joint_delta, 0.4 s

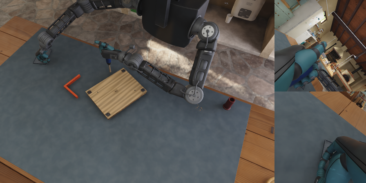R joints 35 71 -46 71 -126 63 -104, 519 -654 28, 1 22 -97, 34 -92 -21, 0, tips 18 38 106, 20 51 108, 7 44 67, -11 42 60. L joints 47 19 -68 116 48 -17 96, 346 -222 341, -47 -88 4, -88 47 -4, 0, tips 65 -96 79, 22 -37 73, 5 -37 74, -11 -35 72. Torso joints 306. Base. Camera 940 442 1172, -44 -32 -84, -58 81 0

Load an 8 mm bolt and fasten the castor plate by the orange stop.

R493500525539617596590500t501502500i500498498m500500501r500500500 L502500500501500497500500t500500500i500498496m500498494r500498496 B500500500
